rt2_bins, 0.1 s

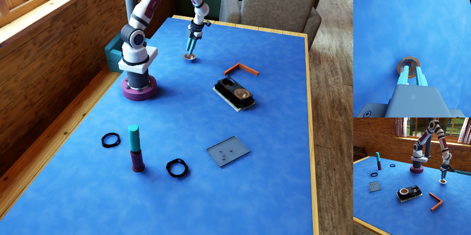R 156 334 67, -23 5 -97, -75 63 21, 18. Camera 486 -901 814, -22 67 -71, 95 31 0

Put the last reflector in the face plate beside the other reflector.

0 129 128 128 129 117 144 199
